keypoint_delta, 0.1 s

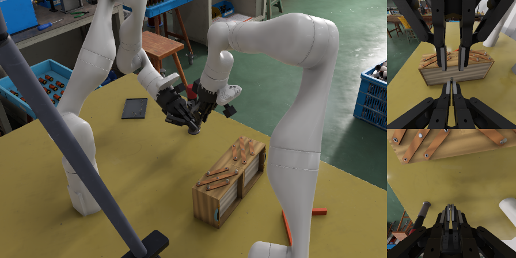R -3 714 1022, -24 95 22, -68 0 -73, 20. L -32 762 1051, 65 46 -60, -68 0 -74, 3. Camera 945, -2 60 80, 100 4 0

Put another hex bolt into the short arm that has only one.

R500500500 L503500496499496496505496502
